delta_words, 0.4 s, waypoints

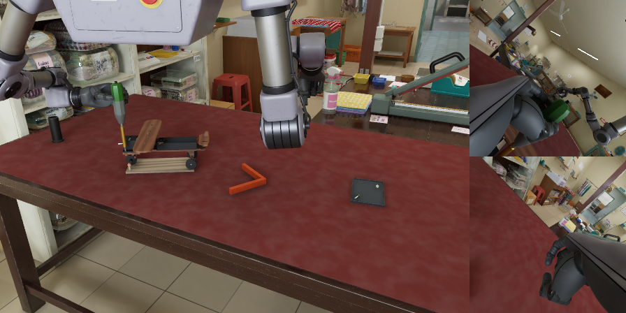R 215 389 1198, 0 100 0, 21 0 98, 5, tips 15 32 108, 22 61 109, 5 44 74, -11 40 66, -27 37 59. L -373 361 1214, 74 1 -67, -67 6 -74, 27, tips 16 -25 124, 22 -67 126, 5 -67 125, -12 -66 122, -31 -61 109. Base. Camera 1391, 0 43 90, 100 1 0

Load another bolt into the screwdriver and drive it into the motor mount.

R right 0 open 1t500500500i500499500m500500499r500500500l500500500 L left 3 away 8 close 15t504467488i499519494m500510496r498503499l500500500
